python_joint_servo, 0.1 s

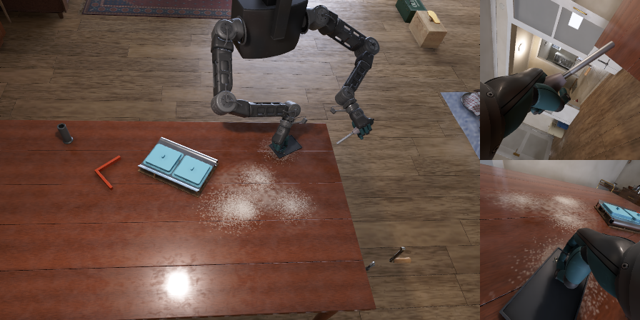R joints 56 21 -96 100 24 -105 154, 463 -65 5, 26 12 -96, 42 -91 0, 0, tips 18 39 106, 19 52 108, 7 44 68, -10 41 60. L joints 46 57 -69 114 -11 -62 58, 614 281 164, 55 40 -74, -84 27 -48, 0, tips 36 -62 103, 20 -34 72, 6 -33 71, -9 -30 65. Torso joints 415. Base. Camera 1377 -787 1419, -53 28 -80, 37 93 8
right.servo_j([0.978, 0.369, -1.674, 1.752, 0.416, -1.827, 2.685])
right.gripper.move(0.000)
right.move_thumb(0.018, 0.039, 0.106)
right.move_index(0.019, 0.052, 0.108)
right.move_middle(0.007, 0.044, 0.068)
right.move_ring(-0.010, 0.041, 0.060)
left.servo_j([0.799, 1.003, -1.196, 1.982, -0.197, -1.079, 1.009])
left.gripper.move(0.000)
left.move_thumb(0.036, -0.062, 0.103)
left.move_index(0.020, -0.034, 0.072)
left.move_middle(0.006, -0.033, 0.071)
left.move_ring(-0.009, -0.030, 0.065)
torso.move(0.415)
base.move(0.000, 0.000, 0.000)

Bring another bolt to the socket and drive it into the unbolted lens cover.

right.servo_j([0.986, 0.376, -1.662, 1.773, 0.424, -1.846, 2.677])
right.move_thumb(0.018, 0.041, 0.105)
right.move_index(0.019, 0.051, 0.107)
right.move_middle(0.007, 0.044, 0.066)
right.move_ring(-0.010, 0.042, 0.059)
left.servo_j([0.800, 1.004, -1.195, 1.983, -0.190, -1.078, 1.007])
left.move_thumb(0.034, -0.064, 0.102)
left.move_index(0.021, -0.044, 0.057)
left.move_middle(0.006, -0.044, 0.061)
left.move_ring(-0.011, -0.040, 0.051)
